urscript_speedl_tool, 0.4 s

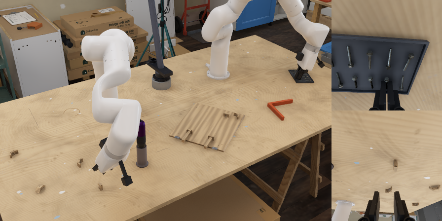R -202 864 1001, -32 85 43, -77 3 -64, 22. L 711 952 1839, -26 97 -3, 10 0 -100, 2. Camera 983, 0 54 84, 100 0 0

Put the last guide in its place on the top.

speedl(in_tool([0.059, 0.040, 0.097, 0.03, -0.07, 0.15]), a=5) # right
rq_move(192) # right
speedl(in_tool([0.000, 0.000, 0.000, 0.00, 0.00, 0.00]), a=5) # left
rq_move(255) # left
